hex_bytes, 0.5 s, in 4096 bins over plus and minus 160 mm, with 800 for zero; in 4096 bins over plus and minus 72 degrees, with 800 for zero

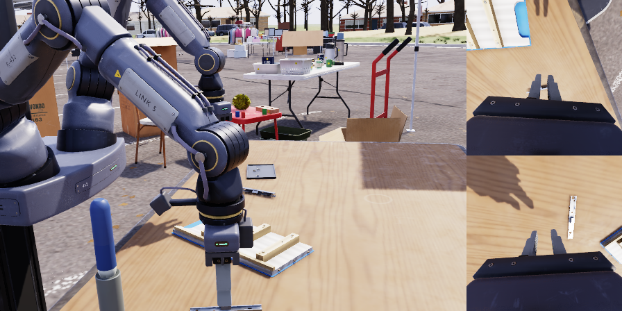R -28 381 605, -1 100 0, -3 0 100, 26. L -63 299 1177, -1 100 0, -61 0 79, 12. Base. Camera 1231, -1 27 96, 100 4 0

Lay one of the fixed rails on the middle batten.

8038BA83C800800800C27800800800800800800E35800800800
